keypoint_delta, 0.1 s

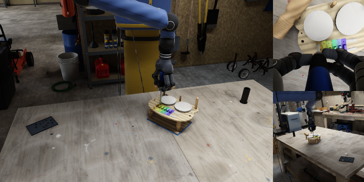R 138 600 1073, -5 100 -5, 54 -1 -84, 13, tips 0 -21 158, 15 15 159, -15 14 159. Base. Camera 793, 0 50 87, 100 0 0

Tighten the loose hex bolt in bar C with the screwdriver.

R499492499507500489493500510t500516491i500485491m500489495
